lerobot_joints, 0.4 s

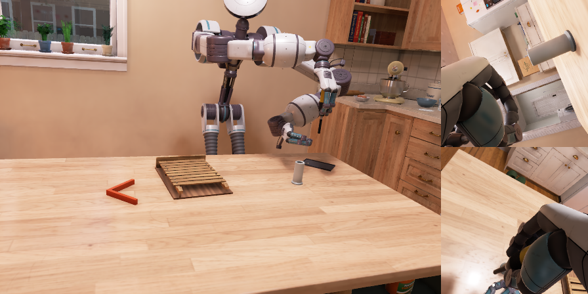R joints 109 9 -86 81 56 -93 84, 791 147 301, -13 0 -99, 96 -26 -13, 21, tips 21 39 152, 33 79 154, 9 81 154. L joints 92 34 -114 105 -33 -87 38, 775 128 149, 77 64 -7, -64 75 -18, 0, tips 24 -50 133, 28 -65 135, 9 -54 86. Torso joints 489. Base. Camera 2050 -702 539, -91 30 -29, 29 96 8
{"right_j1.pos": 108.6, "right_j2.pos": 9.0, "right_j3.pos": -85.5, "right_j4.pos": 81.3, "right_j5.pos": 56.5, "right_j6.pos": -93.3, "right_j7.pos": 84.3, "right_grip.pos": 17, "right_thumb_x.pos": 21.5, "right_thumb_y.pos": 38.9, "right_thumb_z.pos": 152.3, "right_index_x.pos": 33.0, "right_index_y.pos": 79.1, "right_index_z.pos": 153.9, "right_middle_x.pos": 9.2, "right_middle_y.pos": 81.2, "right_middle_z.pos": 153.8, "left_j1.pos": 92.0, "left_j2.pos": 34.2, "left_j3.pos": -113.6, "left_j4.pos": 105.3, "left_j5.pos": -32.9, "left_j6.pos": -86.8, "left_j7.pos": 38.4, "left_grip.pos": 0, "left_thumb_x.pos": 24.3, "left_thumb_y.pos": -49.9, "left_thumb_z.pos": 132.8, "left_index_x.pos": 28.2, "left_index_y.pos": -65.4, "left_index_z.pos": 135.0, "left_middle_x.pos": 8.8, "left_middle_y.pos": -54.5, "left_middle_z.pos": 86.1, "t1.pos": 489.2, "forward.pos": 0.0, "left.pos": 0.0, "turn_left.pos": 0.0}

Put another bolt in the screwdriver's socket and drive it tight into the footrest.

{"right_j1.pos": 108.7, "right_j2.pos": 9.1, "right_j3.pos": -85.5, "right_j4.pos": 81.3, "right_j5.pos": 56.5, "right_j6.pos": -93.4, "right_j7.pos": 84.3, "right_grip.pos": 5, "right_thumb_x.pos": 23.5, "right_thumb_y.pos": 61.9, "right_thumb_z.pos": 144.3, "right_index_x.pos": 31.8, "right_index_y.pos": 72.8, "right_index_z.pos": 152.7, "right_middle_x.pos": 8.7, "right_middle_y.pos": 67.2, "right_middle_z.pos": 147.8, "left_j1.pos": 93.1, "left_j2.pos": 35.4, "left_j3.pos": -112.7, "left_j4.pos": 106.3, "left_j5.pos": -32.1, "left_j6.pos": -85.7, "left_j7.pos": 37.4, "left_grip.pos": 0, "left_thumb_x.pos": 25.1, "left_thumb_y.pos": -52.9, "left_thumb_z.pos": 132.0, "left_index_x.pos": 28.8, "left_index_y.pos": -62.7, "left_index_z.pos": 133.3, "left_middle_x.pos": 8.8, "left_middle_y.pos": -54.5, "left_middle_z.pos": 82.2, "t1.pos": 489.3, "forward.pos": 0.0, "left.pos": 0.0, "turn_left.pos": 0.0}
